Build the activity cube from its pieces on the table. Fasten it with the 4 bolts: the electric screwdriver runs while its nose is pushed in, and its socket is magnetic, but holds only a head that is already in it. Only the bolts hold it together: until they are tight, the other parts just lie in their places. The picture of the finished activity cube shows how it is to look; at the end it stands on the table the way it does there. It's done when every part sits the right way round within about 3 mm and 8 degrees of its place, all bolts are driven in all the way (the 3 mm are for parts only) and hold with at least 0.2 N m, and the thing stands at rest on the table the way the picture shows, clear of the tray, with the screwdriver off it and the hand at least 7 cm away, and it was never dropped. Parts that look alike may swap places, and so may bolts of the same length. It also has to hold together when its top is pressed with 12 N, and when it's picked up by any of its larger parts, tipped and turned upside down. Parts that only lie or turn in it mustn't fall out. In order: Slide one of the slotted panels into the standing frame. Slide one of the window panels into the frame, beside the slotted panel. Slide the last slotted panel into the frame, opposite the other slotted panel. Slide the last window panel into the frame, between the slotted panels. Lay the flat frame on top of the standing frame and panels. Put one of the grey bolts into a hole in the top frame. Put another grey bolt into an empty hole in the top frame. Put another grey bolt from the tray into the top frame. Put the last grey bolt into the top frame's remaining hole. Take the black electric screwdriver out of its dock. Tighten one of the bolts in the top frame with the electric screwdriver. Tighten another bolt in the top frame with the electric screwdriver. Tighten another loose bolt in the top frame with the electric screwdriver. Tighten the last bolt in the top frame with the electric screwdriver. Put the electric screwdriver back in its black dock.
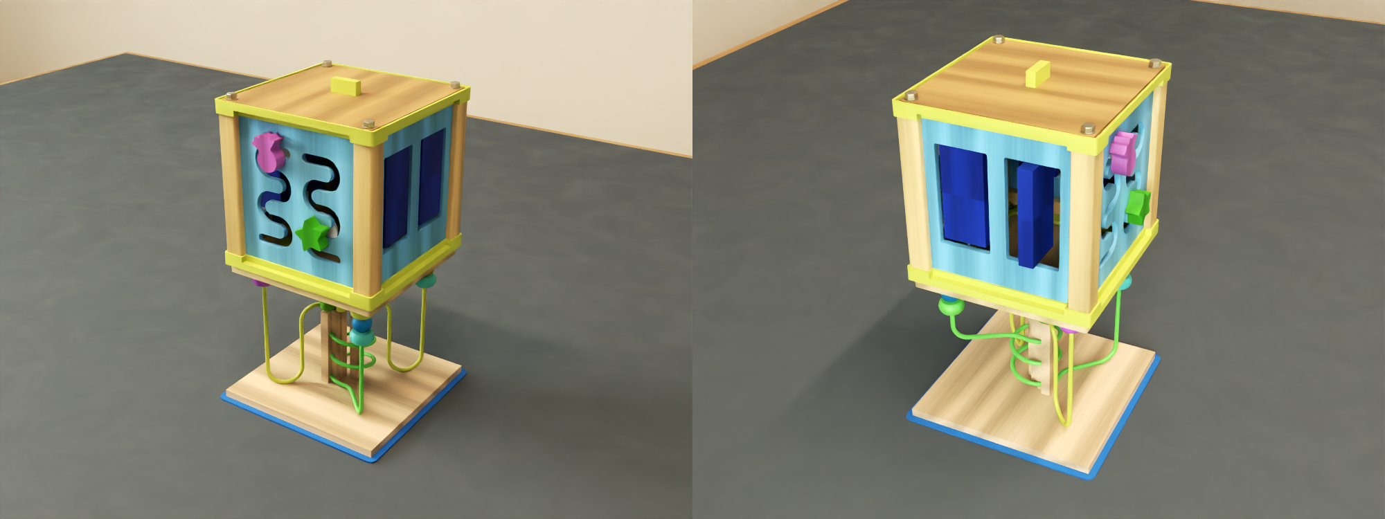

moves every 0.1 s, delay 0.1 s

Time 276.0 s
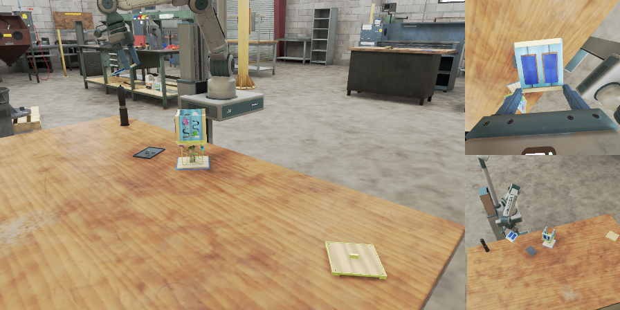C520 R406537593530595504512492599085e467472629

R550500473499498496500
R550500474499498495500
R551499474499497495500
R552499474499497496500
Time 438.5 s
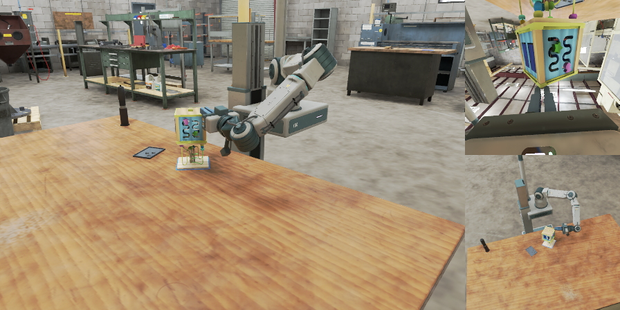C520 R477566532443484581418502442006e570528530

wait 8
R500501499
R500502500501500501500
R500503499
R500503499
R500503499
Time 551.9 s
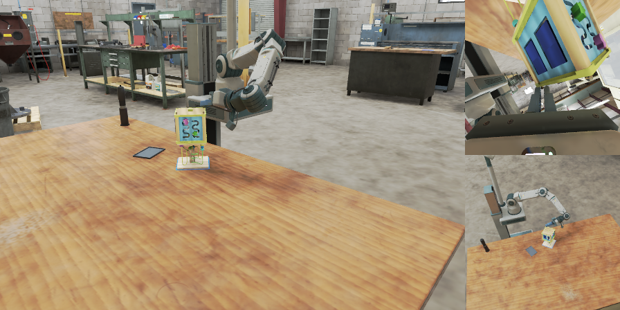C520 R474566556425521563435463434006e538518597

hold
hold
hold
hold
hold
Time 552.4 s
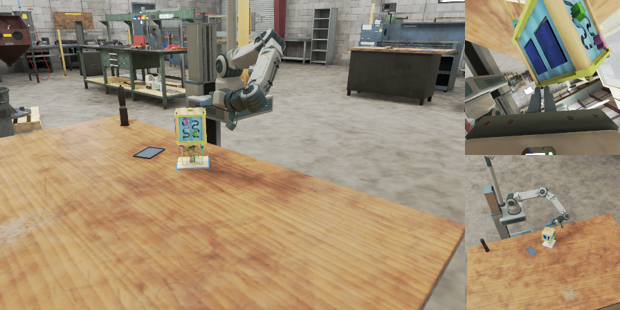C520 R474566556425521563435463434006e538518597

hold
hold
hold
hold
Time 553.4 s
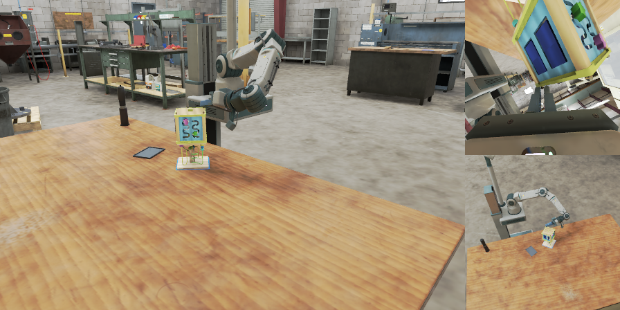C520 R474566556425521563435463434006e538518597

hold
R499501500500500499515
R499501500500500499508
hold
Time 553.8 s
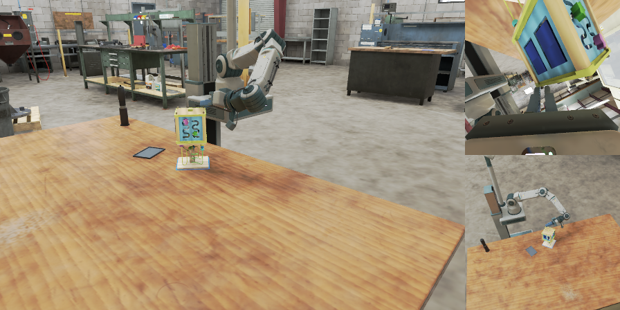C520 R474566556425521563435463434021e538517597

hold
R500500500
R500497501499500500500
R498492503498500500500
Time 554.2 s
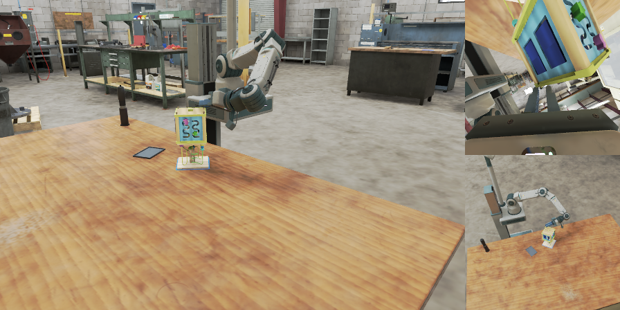C520 R474566556425521563434463434014e538517597

R493485508495501501500
R488480513492502501540
R480477520488503501540
R473477525484504501528
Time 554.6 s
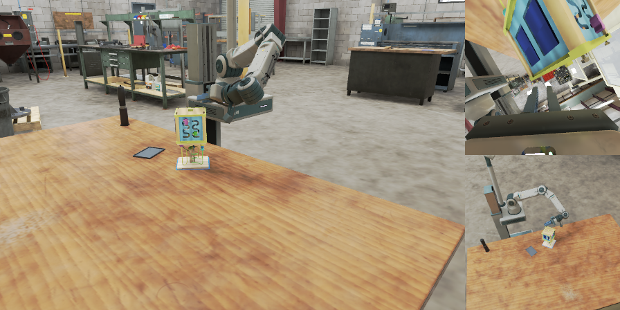C520 R471561559426525562434458438032e538511600

R466481529481505502500e497462520
R461486529480506502500
R457493527480507501500
R454497525480508501500
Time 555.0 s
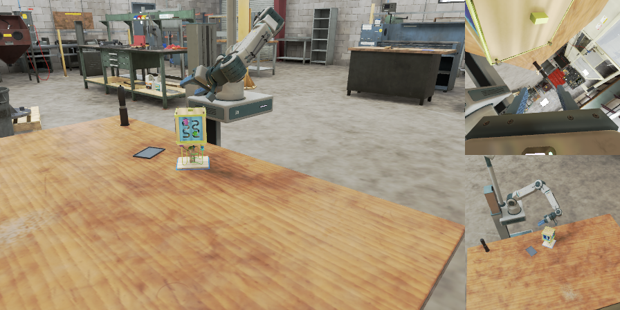C520 R458553570429538559431443454060e537496608

R452501525480509501500
R453502525480509501500
R454503525481509501500e479483504
R455503526481510500500
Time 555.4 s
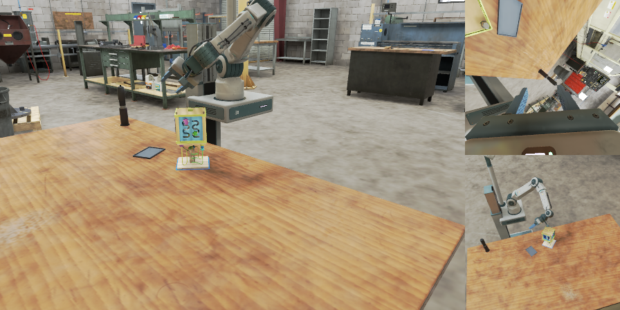C520 R436553582436556553428432485060e526484611

R457503528482511500500
R458502530482511500500
R460500533482512500500
R462499536482513499500
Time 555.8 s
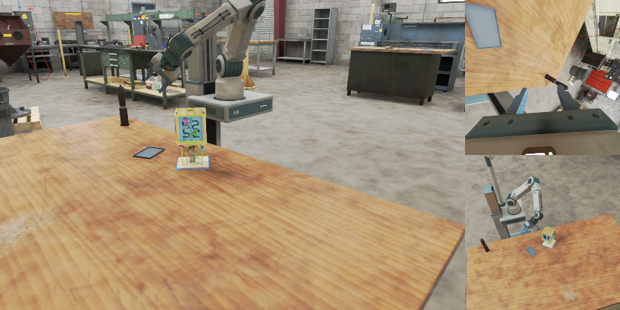C520 R419554593444569547428432514060e515477614

R464500539483513498500
R467502539484513498500e471484515
R469502541484514498500
R470502542485515498500
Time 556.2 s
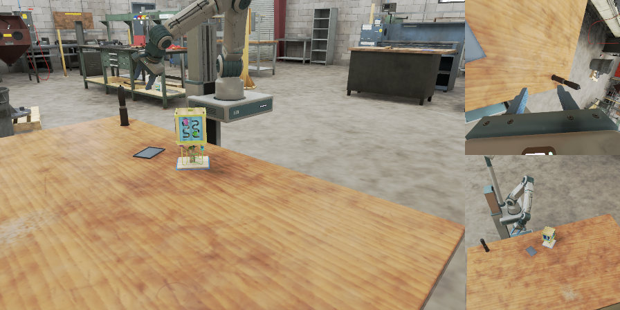C520 R406555607453579540431439539060e505471619

R470501545485515497500
R472502545485515497500
R474502547486515497500
R475502548487516496500
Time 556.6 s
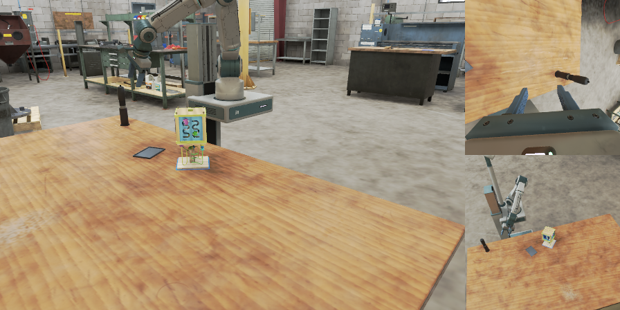C520 R393556625464588530440453565060e491465627

R476502547487517495500
R477502546487517495500
R479503546488517495500
R478502545489517494500
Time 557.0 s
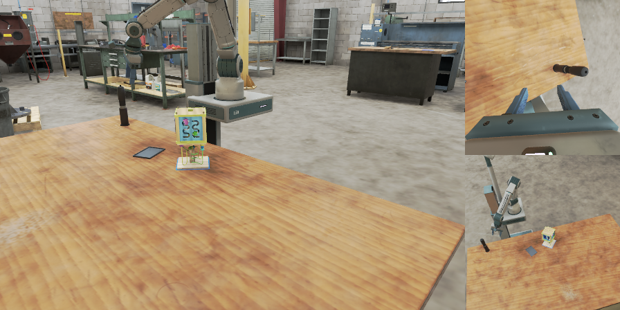C520 R382557647478596519458473587060e473462639

R476501543490517493500
R473500540490517493500
R472501538491517494500
R473502535492516494500
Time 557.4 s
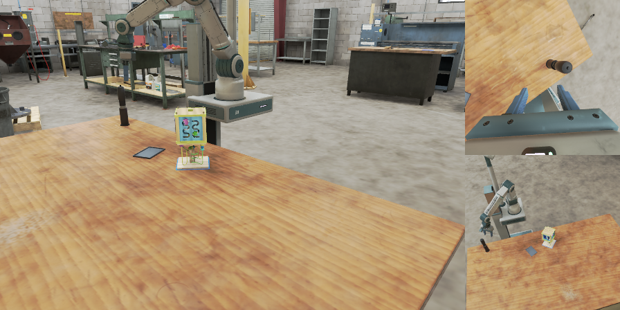C520 R373557662489599510476488596060e460465643

R477506529493513494500
R481511522495510495500
R488514514497506497500
R494513506499503499500
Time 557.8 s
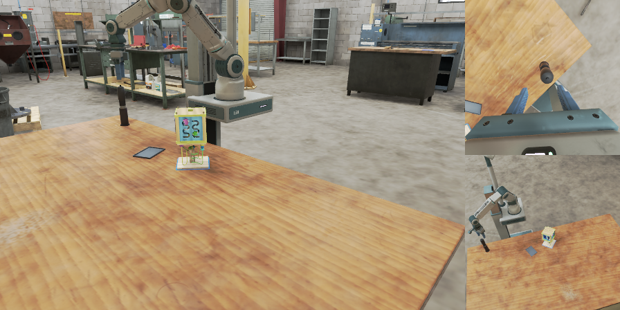C520 R364560675499600502495498600060e444473648

R498510503
R499506502
R500503501
hold
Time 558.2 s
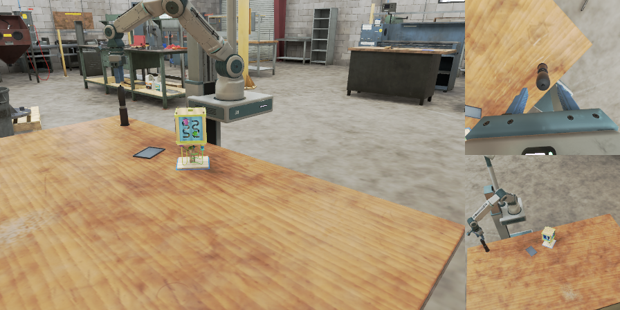C520 R362564677500600501497499600060e440476648

hold
hold
hold
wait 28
R500501500499500500503
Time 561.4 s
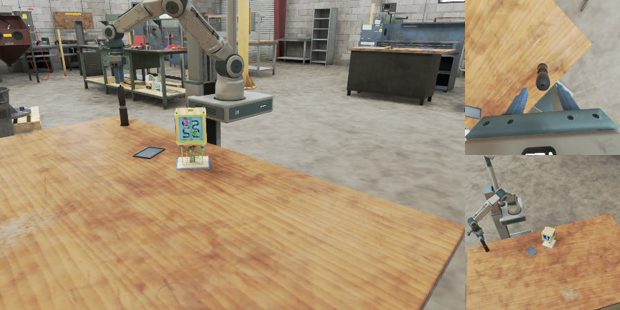C520 R362564677500600501497499600060e440475648

R499505500
R499511501500500500493e495506496
R499521501
R500529500500500500500
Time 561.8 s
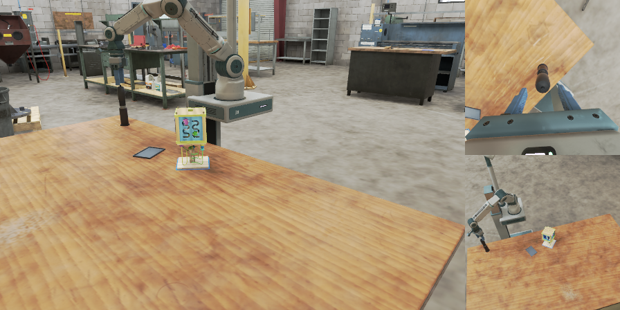C520 R362567677500600500497500600063e439476648

R500534501
R500534500
R500530500
R500524501
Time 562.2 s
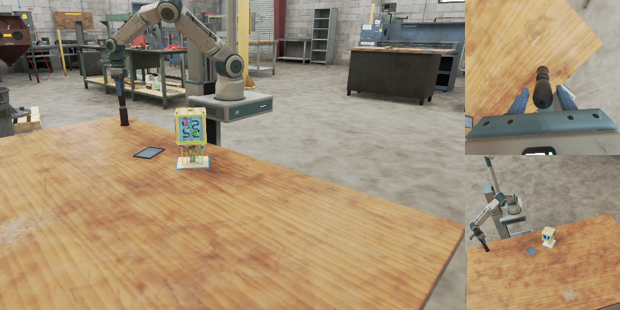C520 R362582677500600500497500600056e433482647

R499514501
R500507500
hold
R500500500
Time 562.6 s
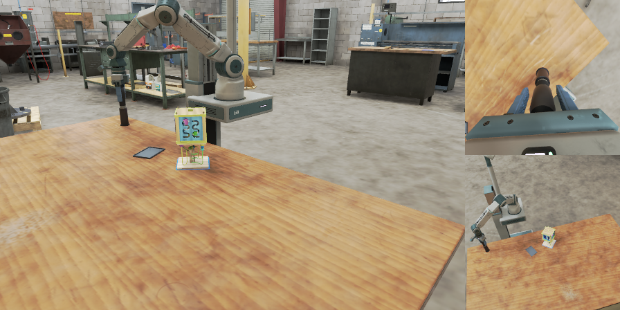C520 R361586677500600500497500600056e432484647

R500499500500500500460
R500500500500500500460
R500500500500500500460
R500500500500500500490
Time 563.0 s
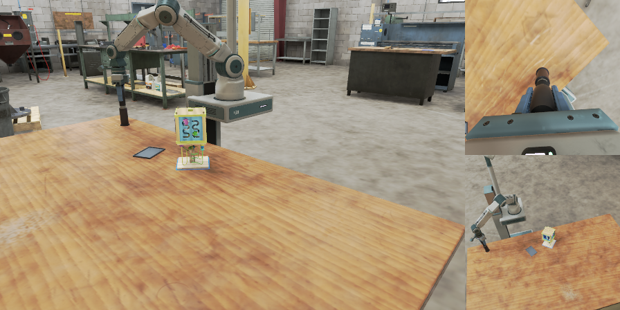C520 R361586677500600500497500600037e432484647

R500500500500500500490
R500500500500500500490
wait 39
R500498500
R500494500
R499487500
R499479500
R499472500
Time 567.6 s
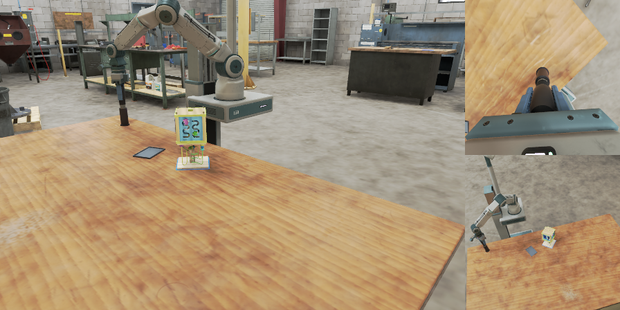C520 R361584677500600500497500600037e432483647

R499467500
R500463500
R501462499
R505463495
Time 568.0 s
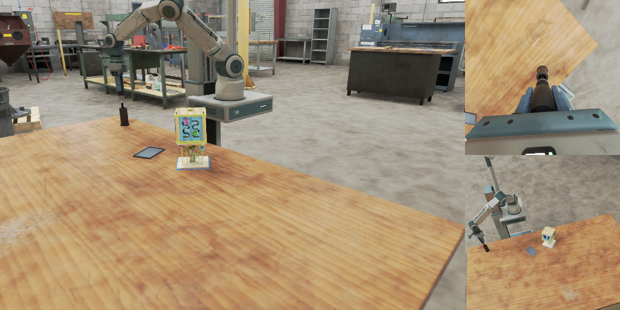C520 R361572677500600500497500600037e437479648

R510467489
R516473480e524485492
R523479470
R529484460500499500500
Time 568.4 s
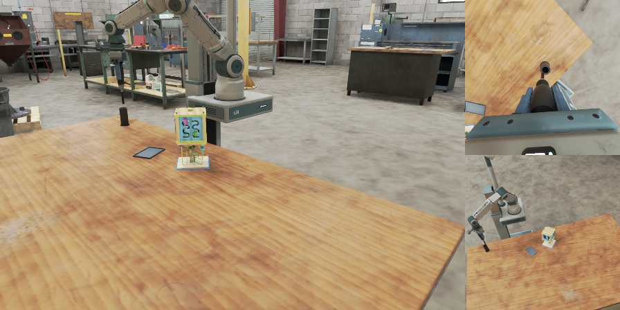C520 R366557671500600500497500600037e448471646

R532488455
R533490455500499500500
R531489455
R529488454500499499500
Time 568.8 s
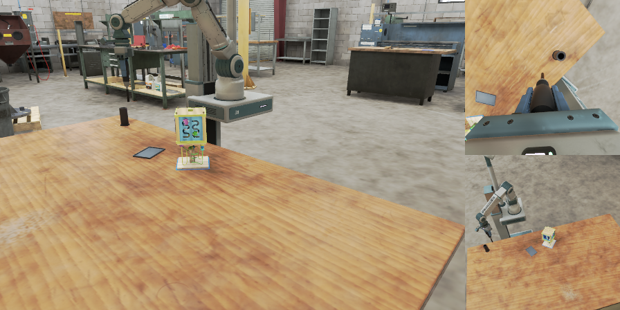C520 R377553656499600500496500600037e460465643

R527489453500499499500
R526490452
R525490453500498500500
R524490453e522497492
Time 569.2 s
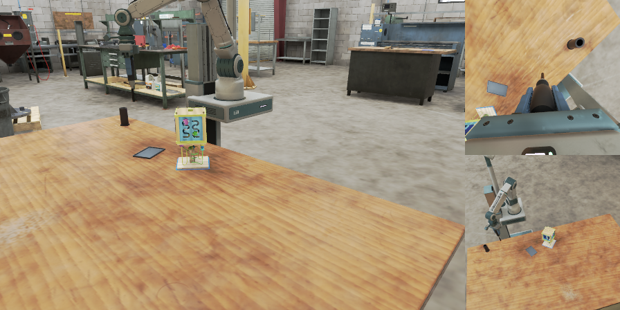C520 R389549637500600500495500600037e472461641

R524490453
R525490453
R528490454499499500500
R530490456
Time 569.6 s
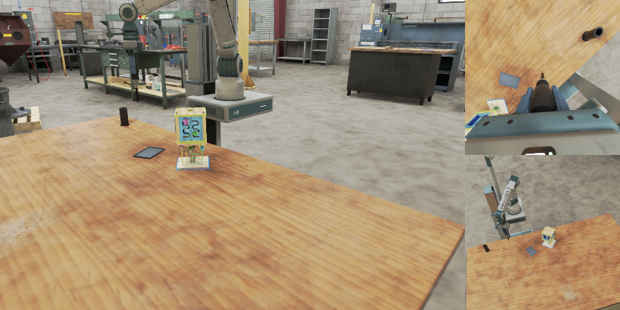C520 R399545617500600501494499600037e480460638

R534491457500499499500
R538491458500499499500
R540490459
R539489460500499500500
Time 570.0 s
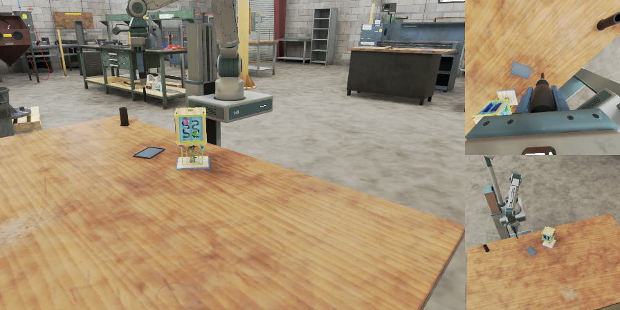C520 R415541597500600500492500600037e490459637

R538488460500498500500
R538489459
R537490458e517506489
R535491457
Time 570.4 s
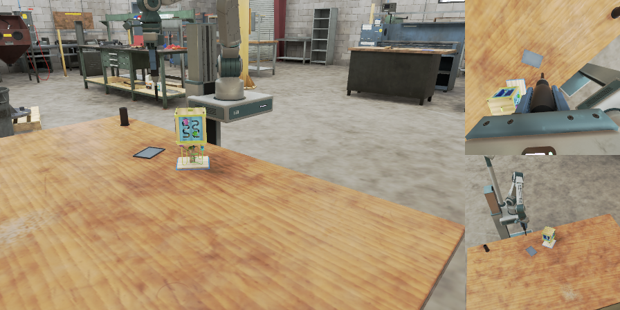C520 R431537581500600500490500600037e497460635

R533491456500499500500
R531491457
R528493461499499500500
R524497466
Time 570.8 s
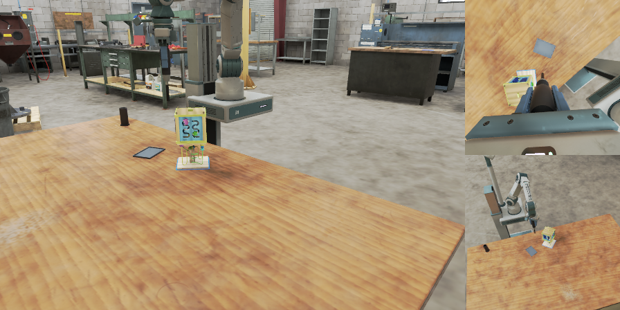C520 R442534565500600501490499599037e501463629

R517500475
R510502485500499499500
R505502493
R501501499500500500500
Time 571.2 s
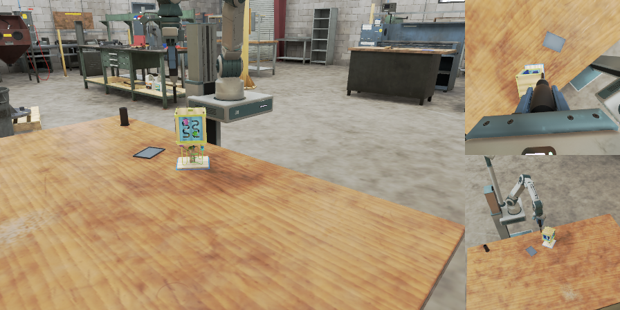C520 R450534554500600500488500599037e503467624

hold
hold
hold
R500499500
hold
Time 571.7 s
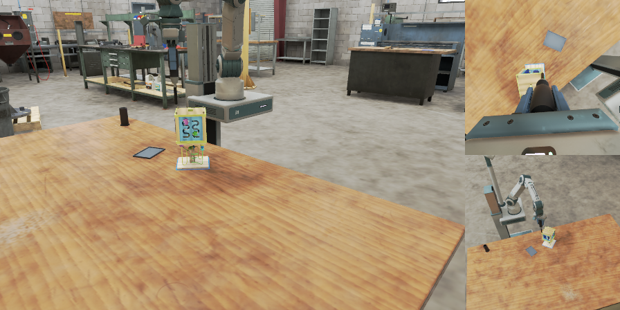C520 R451534554500600500488500599037e503468624

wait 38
R503501499
R506503498
hold
R502502500
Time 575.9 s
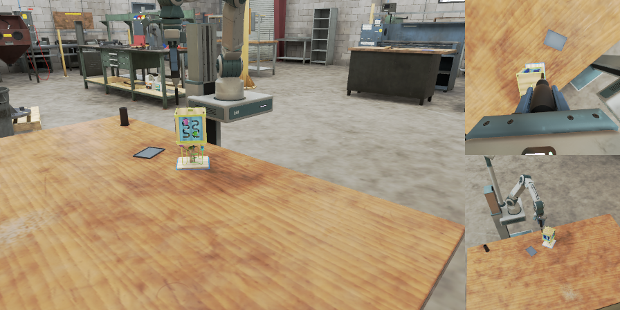C520 R452535553500600500488500599037e504468623

R500502501
R500504500
R501504500
R500504500
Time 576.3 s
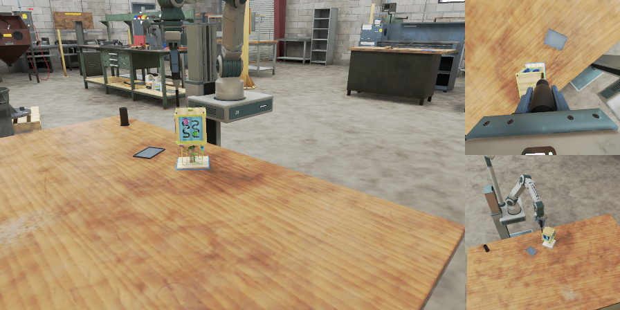C520 R452537553500600500488500599037e504468623

R500504500
R500505500
hold
R500504500
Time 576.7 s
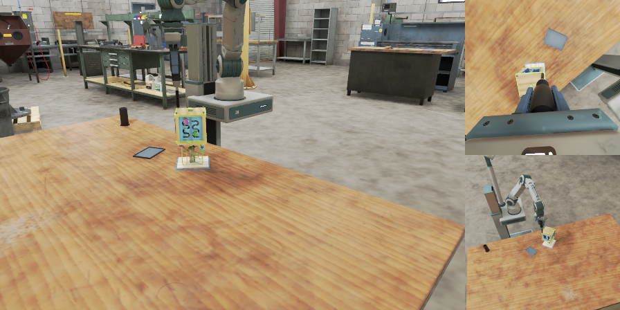C520 R452538553500600500488500599037e504468623

hold
hold
hold
hold
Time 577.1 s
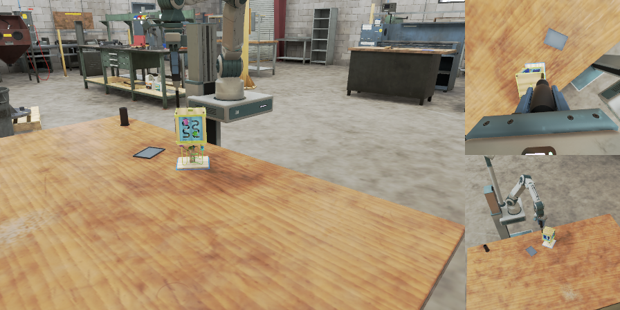C520 R452538553500600500488500599037e504468623

R500503499
hold
R500504499
hold
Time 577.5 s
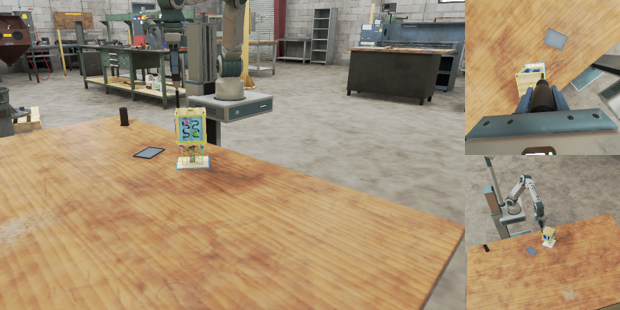C520 R452538553500600500488500599037e504468623

hold
hold
R499504500
hold
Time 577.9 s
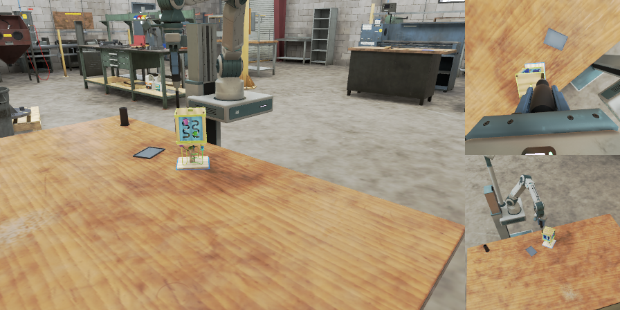C520 R452538553500600500488500599037e504468623

hold
R500503499
hold
R499504499
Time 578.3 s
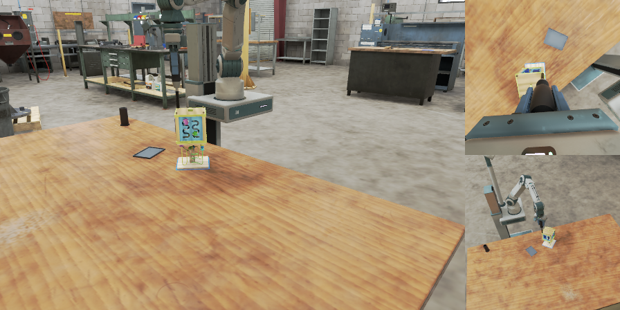C520 R452538553500600500488500599037e504468623

hold
R500504500
hold
R500504500
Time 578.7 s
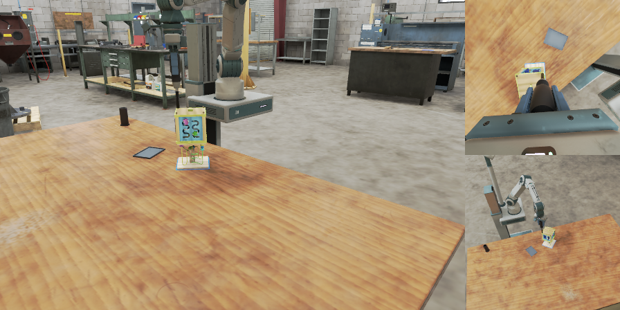C520 R452539553501600500488500599037e504468623

hold
hold
hold
R500504499
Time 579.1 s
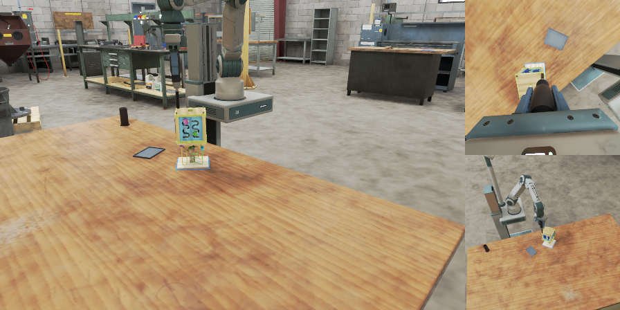C520 R452539553501600500488500599037e504468623

hold
R499504500
R499504500
hold
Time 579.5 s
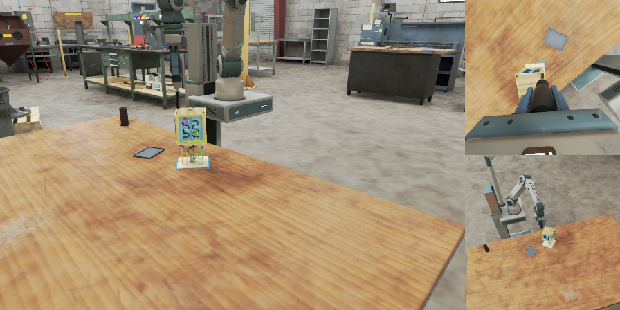C520 R452539553501600500488500599037e504468622

hold
hold
hold
hold
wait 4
